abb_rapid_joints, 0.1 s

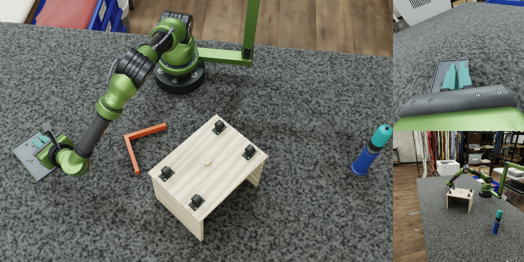R joints 7 60 -26 88 -68 70 -66, 330 -367 37, -47 -76 -44, -85 53 0, 10. Camera 894 192 1108, -52 -8 -85, -13 99 -1
MoveAbsJ [6.6,59.6,-26.3,87.8,-67.9,70.4,-66.2], vmax, fine, tool0;
g_MoveTo 10.0;

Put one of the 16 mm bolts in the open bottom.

MoveAbsJ [6.8,60.5,-26.1,87.4,-67.8,70.0,-65.6], vmax, fine, tool0;
